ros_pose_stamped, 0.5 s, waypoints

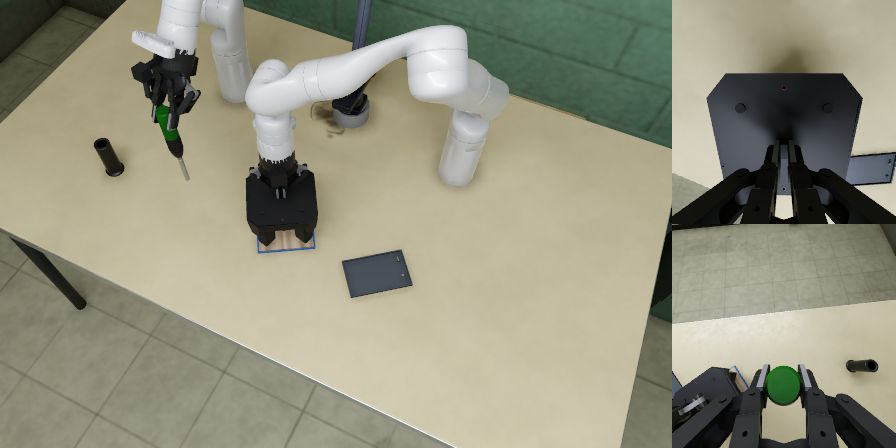R 449 -211 1107, 53 -5 -85, -12 -99 -1, 31. L 395 4 914, 2 0 -100, -52 85 -2, 7. Camera 1017 433 1987, -47 -22 -85, -43 90 1
right_pose: {position: {x: 0.4489, y: -0.2115, z: 1.1072}, orientation: {x: 0.959, y: -0.057, z: 0.277, w: 0.011}}
right_gripper: {position: 0.0306}
left_pose: {position: {x: 0.3955, y: 0.0037, z: 0.9139}, orientation: {x: -0.269, y: 0.963, z: -0.005, w: 0.010}}
left_gripper: {position: 0.0068}

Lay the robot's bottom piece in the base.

right_pose: {position: {x: 0.4486, y: -0.2115, z: 1.1081}, orientation: {x: 0.959, y: -0.057, z: 0.277, w: 0.011}}
right_gripper: {position: 0.0000}
left_pose: {position: {x: 0.3967, y: 0.0033, z: 0.9108}, orientation: {x: -0.269, y: 0.963, z: 0.000, w: 0.000}}
left_gripper: {position: 0.0000}
